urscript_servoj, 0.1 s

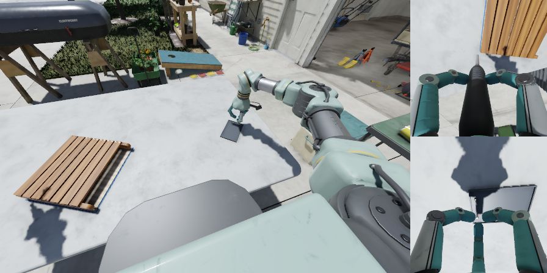R joints 80 44 -90 63 -122 95 68, 592 -381 811, -1 0 -100, -23 97 0, 14, tips 0 -15 132, 13 8 133, -13 7 133. L joints 116 56 -119 37 -119 123 -145, 489 634 1040, -4 -2 -100, 18 -98 1, 28, tips 0 21 132, 20 -15 133, -17 -10 132. Torso joints 328. Base. Head -18 50. Camera 100 -22 1357, 60 -20 -77, -31 -95 0
servoj([1.3907, 0.7610, -1.5795, 1.1013, -2.1268, 1.6642, 1.1849]) # right
rq_move(229) # right
set_thumb([0.000, -0.015, 0.132]) # right
set_index([0.013, 0.008, 0.133]) # right
set_middle([-0.013, 0.007, 0.133]) # right
servoj([2.0254, 0.9828, -2.0761, 0.6497, -2.0763, 2.1502, -2.5241]) # left
rq_move(205) # left
set_thumb([0.000, 0.021, 0.132]) # left
set_index([0.020, -0.015, 0.133]) # left
set_middle([-0.017, -0.010, 0.132]) # left
set_torso([0.328])
set_base([0.000, 0.000, 0.0000])
set_head([-0.3154, 0.8801])

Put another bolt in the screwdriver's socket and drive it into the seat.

servoj([1.3547, 0.7527, -1.5711, 1.0746, -2.1245, 1.6289, 1.1929]) # right
set_middle([-0.013, 0.007, 0.132]) # right
servoj([2.0290, 0.9834, -2.0774, 0.6521, -2.0781, 2.1525, -2.5235]) # left
rq_move(232) # left
set_thumb([0.000, 0.006, 0.122]) # left
set_index([-0.002, -0.002, 0.115]) # left
set_middle([0.003, -0.002, 0.118]) # left
set_base([0.000, 0.000, 0.0005])
